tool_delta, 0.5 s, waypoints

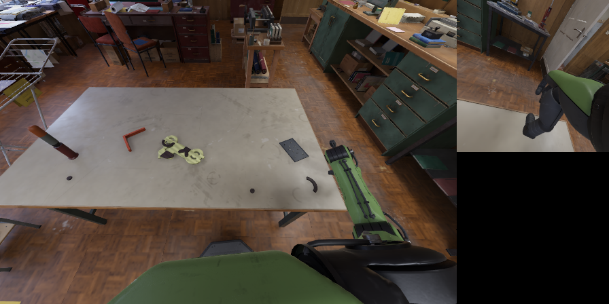R 534 655 334, 10 99 12, 96 -6 -27, 31, tips 16 15 107, 16 79 108, 6 43 74, -10 41 66. Base. Head -5 54. Camera 1467, 0 81 59, 100 0 0

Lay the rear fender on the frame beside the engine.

R496484503501497485489t501509499i501490499m500500497r500500497 B500500499 E498497
